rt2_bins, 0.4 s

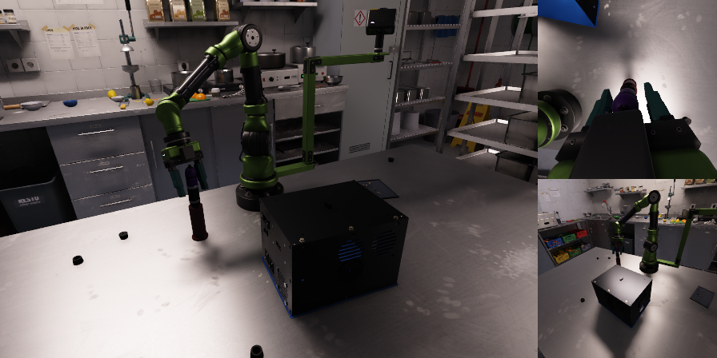R 120 -248 158, 37 9 -93, 26 -97 1, 58. Camera 886 -369 524, -83 38 -42, 43 90 -3

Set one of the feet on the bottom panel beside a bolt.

0 114 124 165 129 129 126 99
